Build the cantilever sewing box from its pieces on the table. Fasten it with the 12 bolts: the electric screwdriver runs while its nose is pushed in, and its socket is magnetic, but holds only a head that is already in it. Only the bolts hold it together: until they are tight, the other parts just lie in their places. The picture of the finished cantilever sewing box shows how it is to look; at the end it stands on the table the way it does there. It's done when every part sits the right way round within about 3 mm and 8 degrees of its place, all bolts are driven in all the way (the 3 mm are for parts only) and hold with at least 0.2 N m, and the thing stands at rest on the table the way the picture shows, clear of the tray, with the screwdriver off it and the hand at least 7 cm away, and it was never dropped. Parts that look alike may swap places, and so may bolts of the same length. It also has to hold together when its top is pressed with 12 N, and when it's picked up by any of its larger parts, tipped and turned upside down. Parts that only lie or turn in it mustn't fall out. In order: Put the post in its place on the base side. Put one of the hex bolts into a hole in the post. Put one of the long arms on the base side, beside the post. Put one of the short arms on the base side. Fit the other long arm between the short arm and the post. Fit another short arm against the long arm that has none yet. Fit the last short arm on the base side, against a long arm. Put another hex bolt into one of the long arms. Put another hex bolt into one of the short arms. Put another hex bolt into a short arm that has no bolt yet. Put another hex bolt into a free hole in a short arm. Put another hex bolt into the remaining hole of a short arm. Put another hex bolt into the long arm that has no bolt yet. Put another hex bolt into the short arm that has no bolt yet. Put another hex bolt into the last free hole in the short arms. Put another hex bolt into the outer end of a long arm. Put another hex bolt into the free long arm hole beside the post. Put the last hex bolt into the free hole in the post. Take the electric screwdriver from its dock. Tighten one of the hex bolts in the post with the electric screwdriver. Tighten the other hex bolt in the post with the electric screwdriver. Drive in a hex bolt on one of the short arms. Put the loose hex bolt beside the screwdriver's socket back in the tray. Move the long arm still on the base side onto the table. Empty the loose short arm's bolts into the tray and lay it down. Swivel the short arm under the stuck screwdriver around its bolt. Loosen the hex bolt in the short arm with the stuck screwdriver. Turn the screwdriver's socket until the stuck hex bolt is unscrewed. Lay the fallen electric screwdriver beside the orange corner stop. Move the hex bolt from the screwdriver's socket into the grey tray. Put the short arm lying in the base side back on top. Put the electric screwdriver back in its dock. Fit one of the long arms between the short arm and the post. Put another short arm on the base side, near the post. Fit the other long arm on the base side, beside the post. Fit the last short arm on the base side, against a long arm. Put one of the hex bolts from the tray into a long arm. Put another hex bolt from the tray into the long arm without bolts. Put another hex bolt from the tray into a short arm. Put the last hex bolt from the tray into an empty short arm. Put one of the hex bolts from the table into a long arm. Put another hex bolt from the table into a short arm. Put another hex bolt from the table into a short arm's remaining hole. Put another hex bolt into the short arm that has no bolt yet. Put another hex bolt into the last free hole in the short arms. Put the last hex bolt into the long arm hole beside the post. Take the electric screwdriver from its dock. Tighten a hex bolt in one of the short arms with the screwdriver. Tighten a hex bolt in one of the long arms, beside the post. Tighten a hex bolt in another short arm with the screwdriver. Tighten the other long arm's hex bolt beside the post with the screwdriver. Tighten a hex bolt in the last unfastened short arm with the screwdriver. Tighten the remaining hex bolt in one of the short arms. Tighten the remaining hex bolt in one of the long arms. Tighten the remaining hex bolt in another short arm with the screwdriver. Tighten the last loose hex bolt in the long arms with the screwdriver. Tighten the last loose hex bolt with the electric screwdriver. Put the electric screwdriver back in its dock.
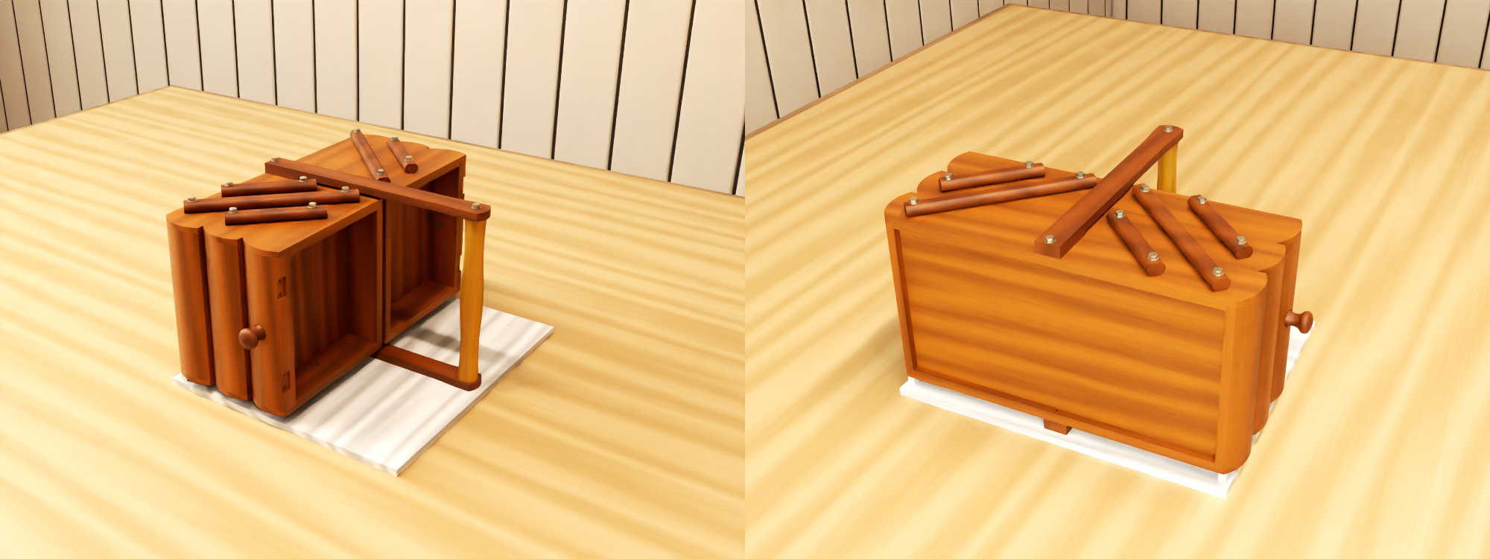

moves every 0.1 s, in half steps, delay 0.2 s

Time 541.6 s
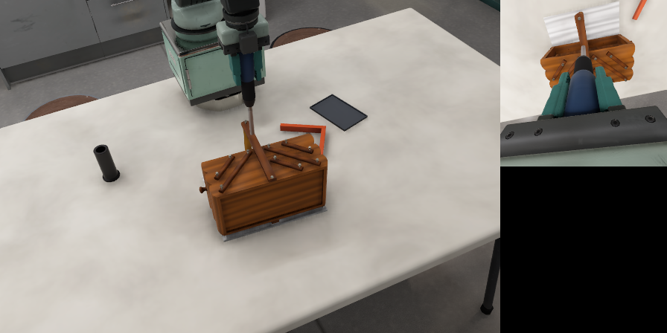C544 R485647473500600498595501531034e461548542

R494508522
R497504508
hold
hold
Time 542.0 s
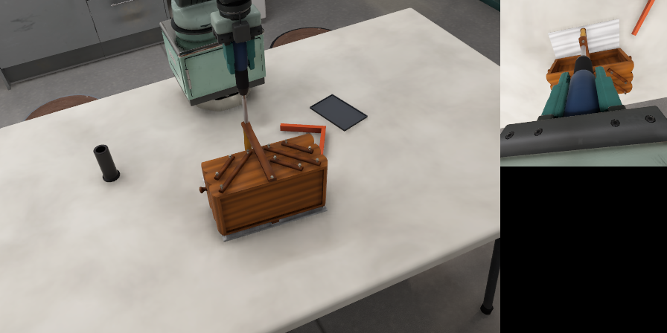C544 R483648481500600499595501531034e459547547

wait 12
R501500501
R500500506
R500498508
R500498508
